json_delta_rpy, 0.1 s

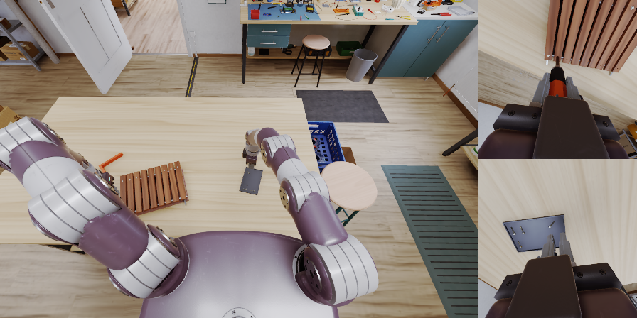R 565 -50 827, 0 0 -100, 98 -17 0, 12. L 323 512 969, -1 -1 -100, 33 -94 1, 31. Base. Camera 14 3 1713, 55 1 -83, 2 -100 0

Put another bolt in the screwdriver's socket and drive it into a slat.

{"left": {"grip": 0.00}}
